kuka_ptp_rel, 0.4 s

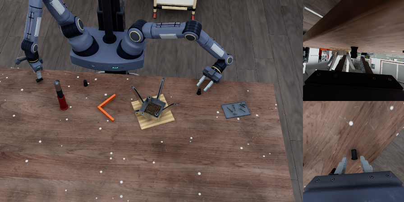R joints -7 10 -40 124 -19 36 32, 310 -381 68, 3 -4 -100, -76 -65 0, 42. L joints 68 50 -24 67 65 101 33, 309 594 42, 71 -60 -37, 64 77 0, 42. Torso joints 430. Base. Camera 1619 344 1661, -59 -2 -81, -6 100 2

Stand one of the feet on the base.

R: PTP_REL {A1 1.05, A2 0.86, A3 0.08, A4 -0.07, A5 0.83, A6 -1.01, A7 -1.26}
